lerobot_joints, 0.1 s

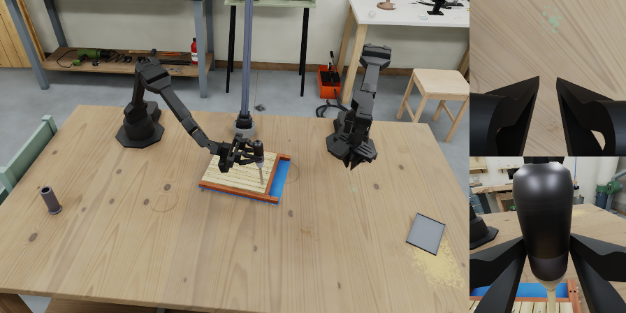R joints 52 27 96 128 39 41, 359 78 178, 14 98 -11, 99 -14 0, 36. L joints 15 -8 113 0 74 148, 359 392 152, 2 0 -100, 72 69 1, 17. Camera 1300 84 1005, -74 -7 -66, -10 100 0
{"right_j1.pos": 52.1, "right_j2.pos": 27.4, "right_j3.pos": 96.3, "right_j4.pos": 128.0, "right_j5.pos": 38.9, "right_j6.pos": 41.4, "right_grip.pos": 54, "left_j1.pos": 14.6, "left_j2.pos": -8.3, "left_j3.pos": 113.4, "left_j4.pos": -0.1, "left_j5.pos": 73.9, "left_j6.pos": 148.3, "left_grip.pos": 25}

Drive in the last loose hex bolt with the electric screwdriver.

{"right_j1.pos": 52.1, "right_j2.pos": 27.6, "right_j3.pos": 96.0, "right_j4.pos": 127.9, "right_j5.pos": 38.9, "right_j6.pos": 41.4, "right_grip.pos": 48, "left_j1.pos": 14.6, "left_j2.pos": -8.3, "left_j3.pos": 113.4, "left_j4.pos": -0.1, "left_j5.pos": 73.9, "left_j6.pos": 148.3, "left_grip.pos": 25}
